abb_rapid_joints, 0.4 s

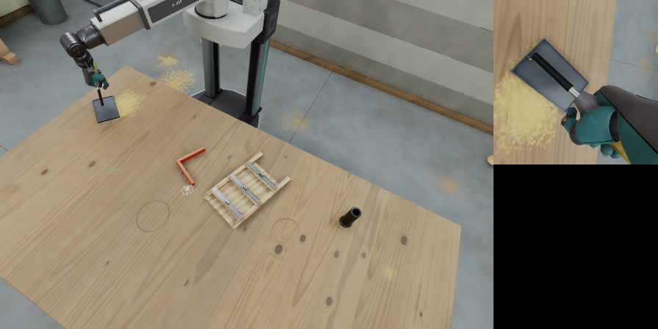R joints 21 82 150 -12 -90 15, 567 -221 89, -65 24 -72, 52 -55 -66, 0, tips 36 64 103, 19 31 74, 6 29 74, -9 26 68, -20 28 67. Torso joints 660. Base. Camera 1118 742 943, -50 -21 -84, -49 87 7
MoveAbsJ [20.8,81.7,150.1,-11.6,-90.5,15.3], vmax, fine, tool0;
g_MoveTo 0.0;
Set_thumb [35.6,63.7,102.6];
Set_index [19.0,31.3,73.7];
Set_middle [5.7,28.7,74.0];
Set_ring [-8.6,26.0,68.3];
Set_little [-20.0,27.7,66.8];
Set_torso [660.0];
Set_base [0.0,0.0,0.0];

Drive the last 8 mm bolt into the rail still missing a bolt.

MoveAbsJ [21.5,81.1,151.5,-11.4,-89.2,14.3], vmax, fine, tool0;
Set_thumb [34.1,65.7,101.6];
Set_index [19.9,30.2,67.5];
Set_middle [4.7,28.7,73.0];
Set_ring [-9.0,27.1,59.3];
Set_little [-17.7,28.7,52.8];
Set_base [0.0,-0.2,0.0];
